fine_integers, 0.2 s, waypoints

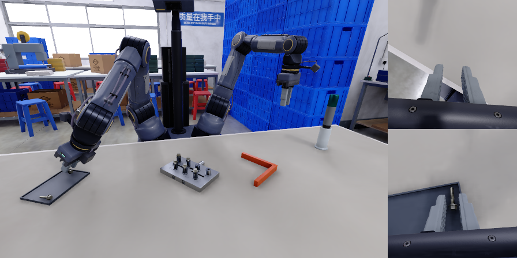R 426 -420 31, -35 -54 -77, -84 55 0, 18. L 332 401 172, 1 0 -100, 50 -86 1, 25. Base. Camera 1046 -164 369, -91 22 -36, 23 97 0
42564,-42035,3111,11861,-21921,4320,1754,33192,40070,17249,30271,8193,111,2547,0,0,0

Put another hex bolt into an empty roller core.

42555,-41975,2360,11856,-21929,4318,1761,33201,40087,17238,30281,8196,109,2547,-6,-5,0
